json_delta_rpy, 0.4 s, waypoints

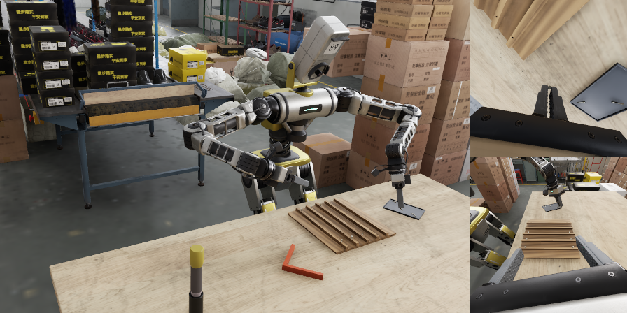R 390 -282 242, 2 89 -46, 98 8 20, 100. L 484 187 80, 42 -8 -90, -55 77 -32, 6. Base. Camera 1439 -1162 897, -78 48 -39, 50 86 5

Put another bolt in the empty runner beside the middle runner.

{"right": {"position": {"x": -0.1, "y": 0.1, "z": 0.0}}, "left": {"position": {"x": 14.4, "y": -80.6, "z": 4.7}, "rotation": {"roll": -16.6, "pitch": 22.1, "yaw": 20.7}, "grip": 0.00}}
